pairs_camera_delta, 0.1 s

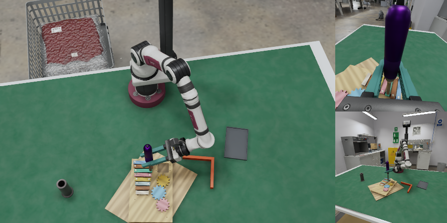R -88 184 1453, -92 33 23, -18 -85 49, 30. Camera 1504, -1 -50 -87

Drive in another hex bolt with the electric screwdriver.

position x=+0 y=+1 z=+1 rotation rx=-0.3 ry=+0.1 rz=-0.1 grip=-30
